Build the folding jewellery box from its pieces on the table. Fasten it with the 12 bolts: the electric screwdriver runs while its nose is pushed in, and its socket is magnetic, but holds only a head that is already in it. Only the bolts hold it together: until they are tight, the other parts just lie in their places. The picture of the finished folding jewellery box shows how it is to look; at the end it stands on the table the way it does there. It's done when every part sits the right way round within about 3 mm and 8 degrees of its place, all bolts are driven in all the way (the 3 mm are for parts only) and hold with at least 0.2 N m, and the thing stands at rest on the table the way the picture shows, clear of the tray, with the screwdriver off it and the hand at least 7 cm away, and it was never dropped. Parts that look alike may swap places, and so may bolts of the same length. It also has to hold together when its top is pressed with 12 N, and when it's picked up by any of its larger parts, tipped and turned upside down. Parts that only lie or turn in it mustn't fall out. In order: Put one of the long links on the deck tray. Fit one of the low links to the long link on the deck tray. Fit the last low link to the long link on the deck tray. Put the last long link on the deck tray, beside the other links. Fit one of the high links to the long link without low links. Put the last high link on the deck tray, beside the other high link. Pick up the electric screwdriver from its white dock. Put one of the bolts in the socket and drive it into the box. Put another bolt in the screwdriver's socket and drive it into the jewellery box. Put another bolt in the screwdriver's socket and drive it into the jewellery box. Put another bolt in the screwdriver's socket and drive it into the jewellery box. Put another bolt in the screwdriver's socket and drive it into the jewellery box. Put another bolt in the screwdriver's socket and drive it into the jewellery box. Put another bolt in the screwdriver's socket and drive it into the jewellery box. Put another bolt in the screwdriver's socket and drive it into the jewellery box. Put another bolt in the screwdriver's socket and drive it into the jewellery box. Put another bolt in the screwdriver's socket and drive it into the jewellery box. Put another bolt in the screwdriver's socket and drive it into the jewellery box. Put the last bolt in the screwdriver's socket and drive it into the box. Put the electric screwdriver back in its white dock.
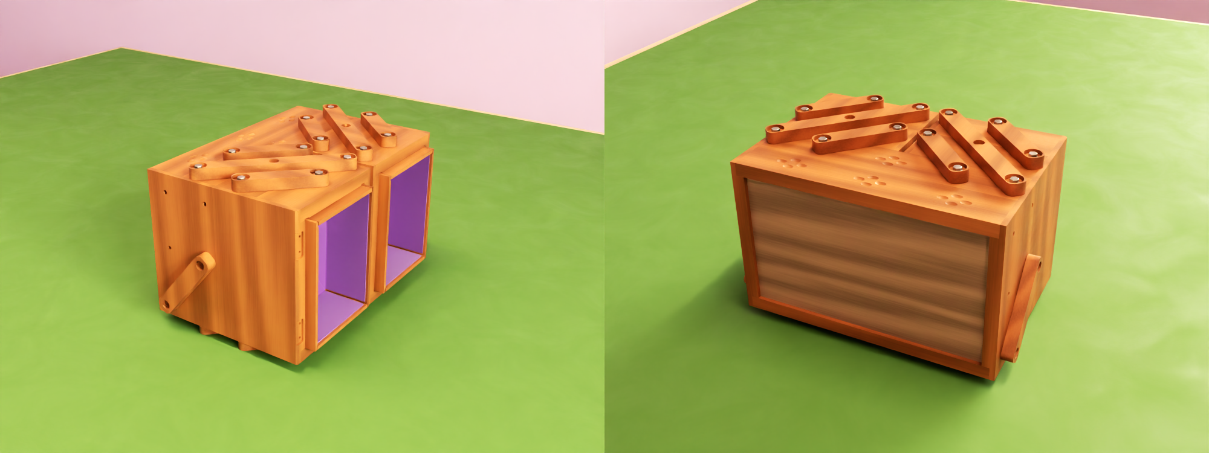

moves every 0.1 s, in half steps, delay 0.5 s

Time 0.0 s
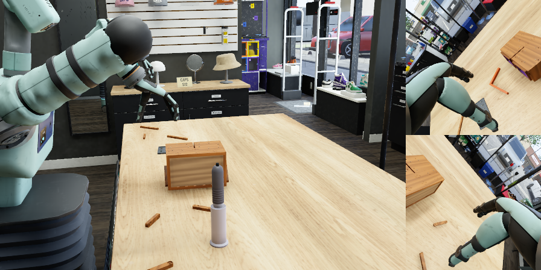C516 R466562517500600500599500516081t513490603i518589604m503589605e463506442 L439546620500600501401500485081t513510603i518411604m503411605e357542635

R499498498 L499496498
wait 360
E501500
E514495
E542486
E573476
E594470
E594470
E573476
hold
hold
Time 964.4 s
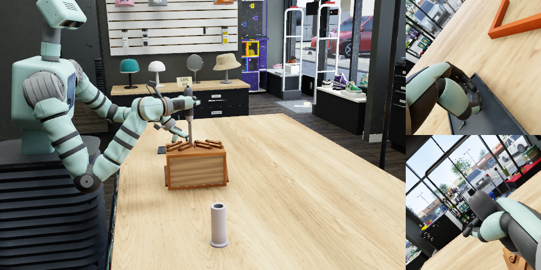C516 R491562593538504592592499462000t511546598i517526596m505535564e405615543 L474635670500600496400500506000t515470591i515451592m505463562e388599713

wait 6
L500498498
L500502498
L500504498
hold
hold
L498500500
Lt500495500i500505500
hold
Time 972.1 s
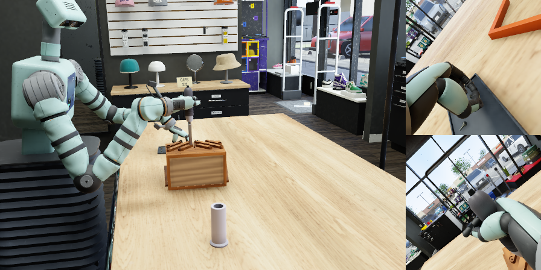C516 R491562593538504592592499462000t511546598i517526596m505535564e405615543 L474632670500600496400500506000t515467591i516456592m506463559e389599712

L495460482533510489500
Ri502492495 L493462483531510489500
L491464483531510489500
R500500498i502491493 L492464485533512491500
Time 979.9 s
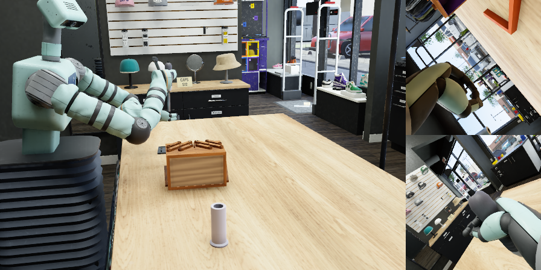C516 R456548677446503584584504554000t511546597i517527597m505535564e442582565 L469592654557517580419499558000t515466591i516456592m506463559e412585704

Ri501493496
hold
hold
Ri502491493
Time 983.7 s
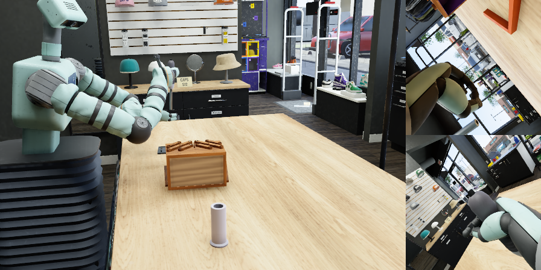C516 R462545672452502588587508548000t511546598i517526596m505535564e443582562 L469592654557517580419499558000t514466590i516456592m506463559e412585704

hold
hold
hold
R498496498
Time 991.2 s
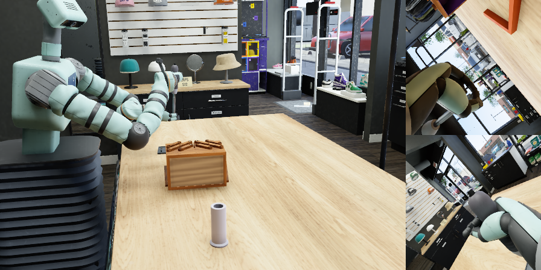C516 R464550666453502588588508547000t511546598i517526596m505535564e442584556 L469592654557517580419499558000t515466591i516456592m506463559e412585704

R493496497502492498500
R493496493504494497500t509513493
R494494489506504497500
R496494486508514497500
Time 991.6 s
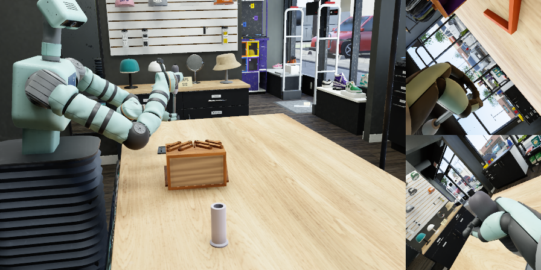C516 R464550666451502587587508548000t511546598i517526596m505535564e443584555 L469592654557517580419499558000t515466591i516456592m506463559e412585704

R496492488508518499500
R499494490508516499500
R497496490506506497500
R495496493504494497500
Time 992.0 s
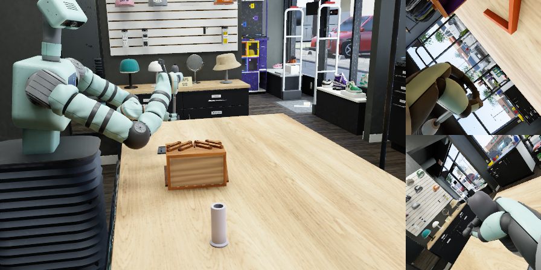C516 R464550665449500586586506550000t511546598i517526596m505535564e442584554 L469592654557517580419499558000t515466591i516456592m506463559e412585704

R495498495504490499500
R495498495502492500500
Re508488489
Lt499499499
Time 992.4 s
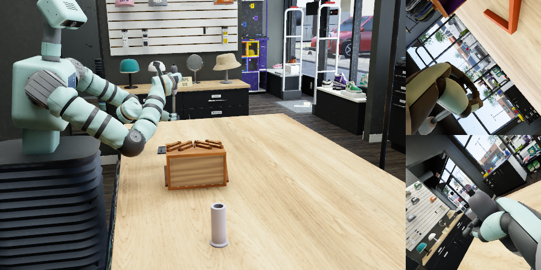C516 R464549662458495591591502542000t511546598i517526596m505535564e438590554 L469592654557517580419499558000t515466591i516456592m506463559e412585704

R498494498
R498492498
R498488498
R498486498 Lt501498499
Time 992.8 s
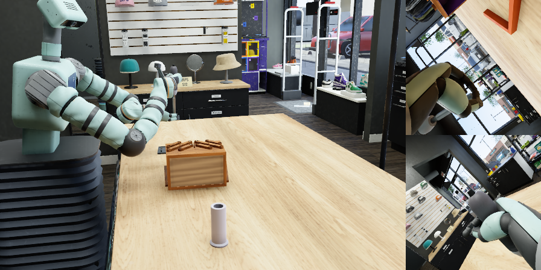C516 R463549662453494588588501547000t511546598i517526596m505535564e440588552 L469592654557517580419499558000t515466591i516456592m506463559e412585704

R498484498
R498482500
R498482500
R498484500
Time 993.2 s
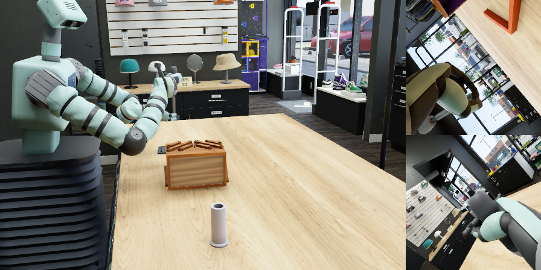C516 R463548662453494588588501547000t511546598i517526596m505535564e440587552 L469592654557517580419499558000t514466591i516456592m506463559e412585704

hold
R496494499
R496496499
hold
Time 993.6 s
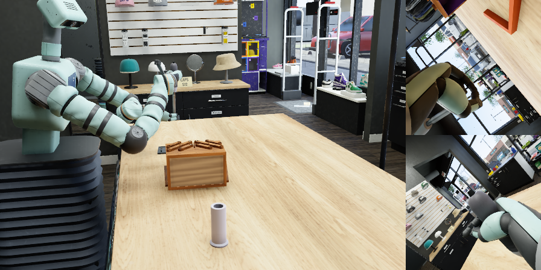C516 R464545662453494588588501547000t511546598i517526596m505535564e441586552 L469592654557517580419499558000t515465590i516457591m506463559e412585704

hold
hold
hold
hold
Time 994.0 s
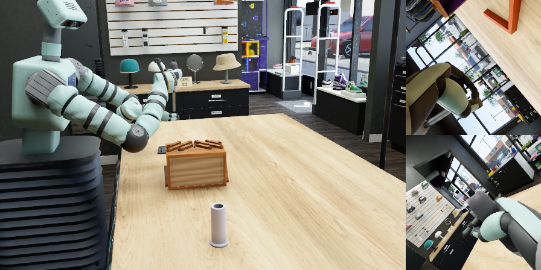C516 R464545662453494588588501547000t511546598i517526596m505535564e442585552 L469592654557517580419499558000t515465590i516457591m506463559e412585704

hold
hold
hold
hold
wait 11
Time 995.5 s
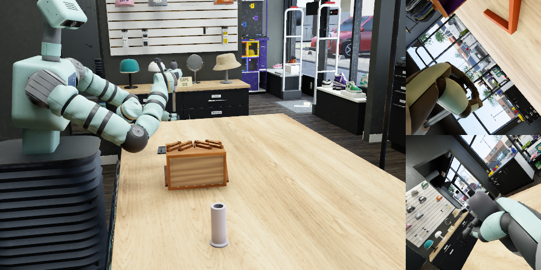C516 R464545662453494588588501547000t511546598i517526596m505535564e442585552 L469592654557517580419499558000t515465590i516457591m506463559e412585704

hold
hold
hold
hold
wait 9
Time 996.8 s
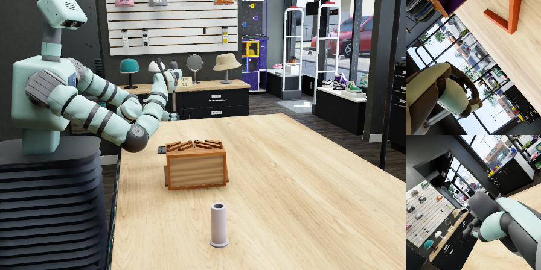C516 R464545662453494588588501547000t511546598i517526596m505535564e442585552 L469592654557517580419499558000t515465590i516457591m506463559e412585704

hold
hold
hold
hold
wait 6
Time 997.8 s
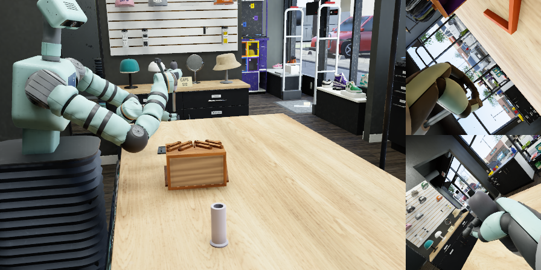C516 R464545662453494588588501547000t511546598i517526596m505535564e442585552 L469592654557517580419499558000t515465590i516457591m506463559e412585704

Ri502493496
hold
hold
Ri502492494
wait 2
Ri501493496
hold
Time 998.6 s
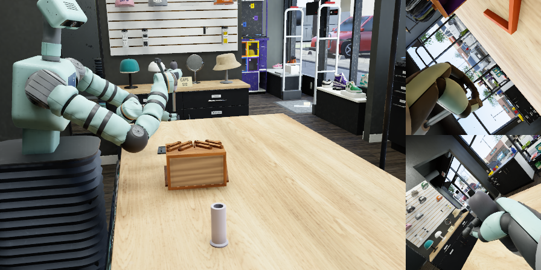C516 R464545662453494588588501547000t511546598i517527597m505535564e442585552 L469592654557517580419499558000t515465590i516457591m506463559e412585704

hold
Rt510513493i502491493
Ri502490492
Ri502491493
Ri502493495
